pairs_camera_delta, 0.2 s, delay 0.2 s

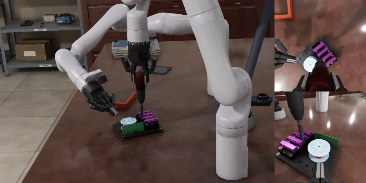R -94 76 1748, 66 66 -37, -68 30 -67, 0. L 11 -51 1656, 5 90 44, 94 10 -32, 37. Camera 1524, -7 -93 -36

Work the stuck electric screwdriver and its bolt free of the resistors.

R: position x=-2 y=-12 z=+8 rotation rx=-0.5 ry=+0.3 rz=-0.1 | L: position x=+0 y=-1 z=+0 rotation rx=+0.9 ry=-0.2 rz=+0.3 grip=-9
